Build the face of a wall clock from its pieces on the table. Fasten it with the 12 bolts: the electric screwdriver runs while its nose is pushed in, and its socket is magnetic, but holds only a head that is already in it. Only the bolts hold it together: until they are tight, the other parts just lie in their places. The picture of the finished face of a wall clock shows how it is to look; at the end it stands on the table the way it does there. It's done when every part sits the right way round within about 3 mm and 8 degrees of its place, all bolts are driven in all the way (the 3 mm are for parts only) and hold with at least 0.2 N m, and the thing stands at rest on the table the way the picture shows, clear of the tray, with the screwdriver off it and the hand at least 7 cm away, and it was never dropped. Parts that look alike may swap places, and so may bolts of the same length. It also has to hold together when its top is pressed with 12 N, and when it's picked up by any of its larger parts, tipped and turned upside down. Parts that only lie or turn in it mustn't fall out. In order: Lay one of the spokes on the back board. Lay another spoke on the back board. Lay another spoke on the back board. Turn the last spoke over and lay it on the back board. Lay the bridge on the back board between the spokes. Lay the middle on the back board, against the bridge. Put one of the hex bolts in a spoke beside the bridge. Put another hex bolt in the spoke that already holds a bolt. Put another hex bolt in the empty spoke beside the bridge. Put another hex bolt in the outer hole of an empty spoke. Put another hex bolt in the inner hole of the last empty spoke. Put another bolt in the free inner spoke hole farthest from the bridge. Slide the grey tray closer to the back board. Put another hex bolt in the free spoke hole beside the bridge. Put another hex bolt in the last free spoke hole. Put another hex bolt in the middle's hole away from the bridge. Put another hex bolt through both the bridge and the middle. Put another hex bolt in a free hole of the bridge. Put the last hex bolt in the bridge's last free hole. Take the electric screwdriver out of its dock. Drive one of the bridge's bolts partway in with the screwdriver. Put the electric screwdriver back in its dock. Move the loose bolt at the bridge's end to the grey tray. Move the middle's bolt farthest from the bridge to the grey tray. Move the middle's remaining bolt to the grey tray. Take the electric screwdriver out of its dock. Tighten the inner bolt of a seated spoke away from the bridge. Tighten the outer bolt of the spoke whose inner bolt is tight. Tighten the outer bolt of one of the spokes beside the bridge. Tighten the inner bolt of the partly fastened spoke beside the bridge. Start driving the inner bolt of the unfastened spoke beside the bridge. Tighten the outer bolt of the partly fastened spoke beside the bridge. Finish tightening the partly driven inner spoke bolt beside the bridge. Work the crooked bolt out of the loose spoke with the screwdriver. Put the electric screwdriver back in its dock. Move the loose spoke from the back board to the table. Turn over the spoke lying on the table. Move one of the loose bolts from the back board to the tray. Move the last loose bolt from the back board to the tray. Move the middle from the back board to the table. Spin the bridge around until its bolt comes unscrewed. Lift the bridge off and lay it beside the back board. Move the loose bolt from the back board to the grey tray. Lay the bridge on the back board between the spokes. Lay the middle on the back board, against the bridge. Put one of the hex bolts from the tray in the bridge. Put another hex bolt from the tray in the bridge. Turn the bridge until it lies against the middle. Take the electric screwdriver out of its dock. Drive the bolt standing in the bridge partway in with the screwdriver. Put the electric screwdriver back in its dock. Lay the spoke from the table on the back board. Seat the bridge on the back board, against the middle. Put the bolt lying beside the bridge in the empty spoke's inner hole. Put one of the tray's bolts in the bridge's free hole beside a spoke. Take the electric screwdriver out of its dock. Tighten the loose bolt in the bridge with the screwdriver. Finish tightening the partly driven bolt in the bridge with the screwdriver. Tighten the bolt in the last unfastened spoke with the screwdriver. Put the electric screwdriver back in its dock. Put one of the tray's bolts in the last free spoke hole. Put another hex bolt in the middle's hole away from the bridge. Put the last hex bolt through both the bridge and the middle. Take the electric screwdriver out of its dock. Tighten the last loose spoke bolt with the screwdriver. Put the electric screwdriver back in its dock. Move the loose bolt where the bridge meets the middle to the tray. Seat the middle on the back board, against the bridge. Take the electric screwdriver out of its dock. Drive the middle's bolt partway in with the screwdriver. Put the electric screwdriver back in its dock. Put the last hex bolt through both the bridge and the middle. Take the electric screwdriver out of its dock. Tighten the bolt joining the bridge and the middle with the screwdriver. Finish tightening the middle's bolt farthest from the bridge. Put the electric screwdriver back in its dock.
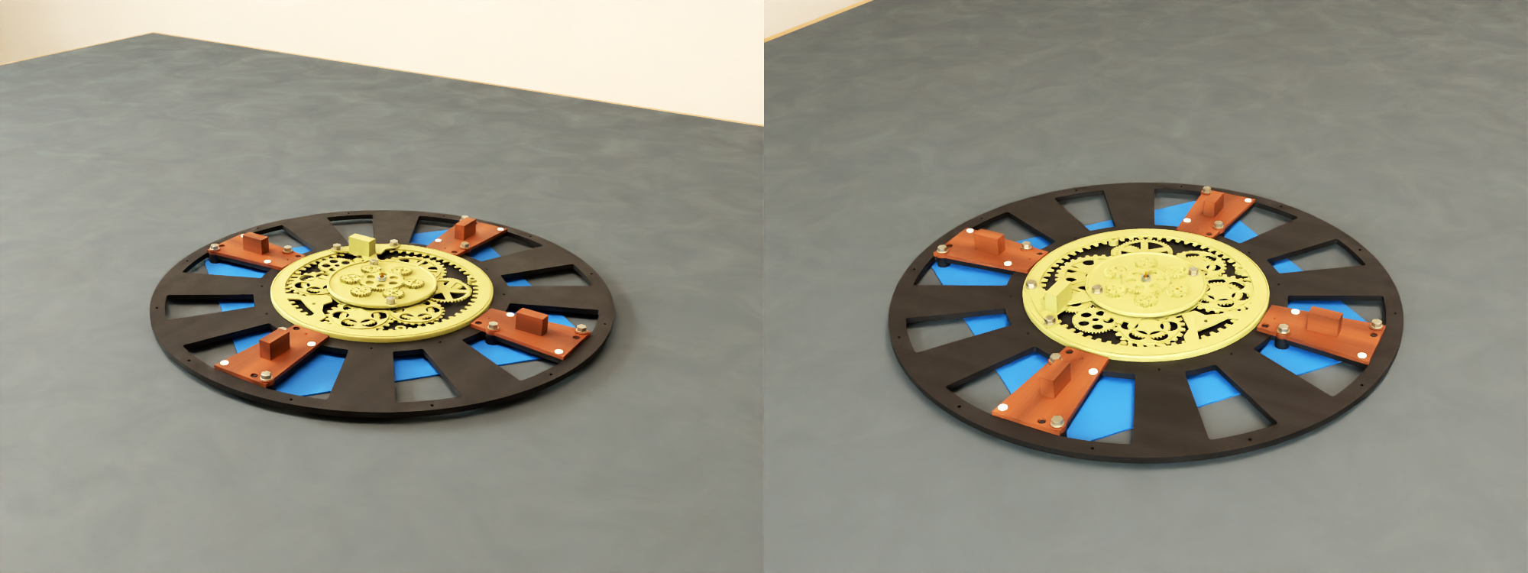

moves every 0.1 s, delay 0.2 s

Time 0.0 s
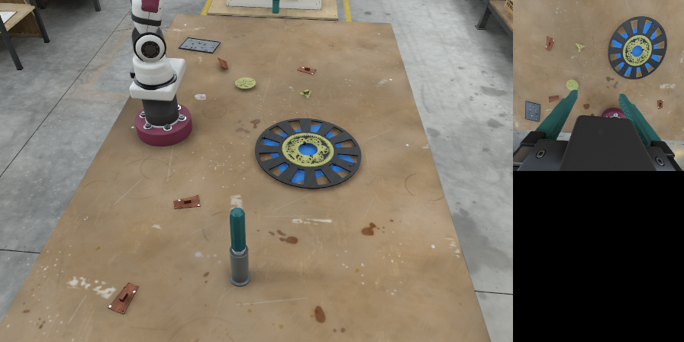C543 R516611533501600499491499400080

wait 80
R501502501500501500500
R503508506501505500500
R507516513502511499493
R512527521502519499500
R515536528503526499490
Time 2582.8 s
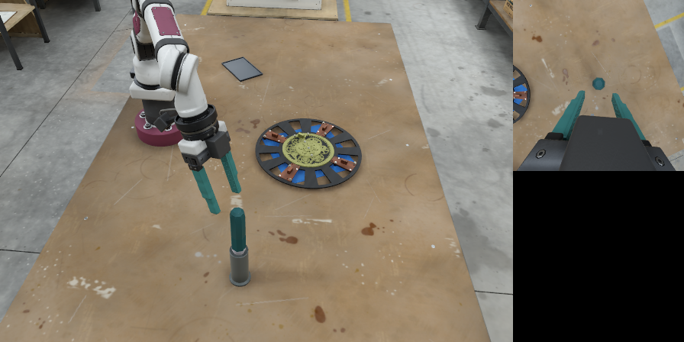C543 R489639379526595481443499418052

done
